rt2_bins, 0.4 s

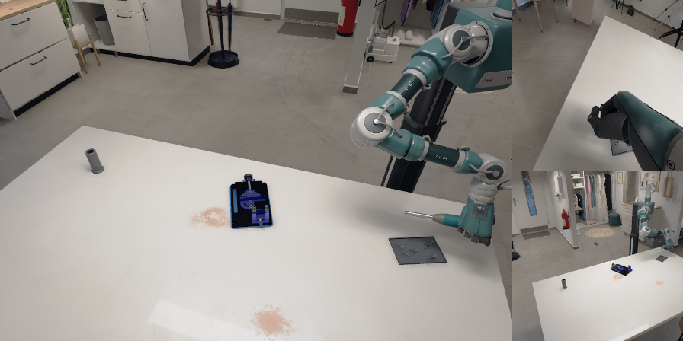R 437 -156 98, -5 35 -94, 75 -61 -27, 0, tips 35 65 102, 20 40 65, 5 37 68, -9 30 66, -21 28 65. Base. Camera 874 -910 886, -73 16 -66, 21 98 0

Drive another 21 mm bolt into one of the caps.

0 169 123 98 99 87 127 255 128 128 128 128 128 128 129 127 128 128 128 128 128 128 128 128 128 128
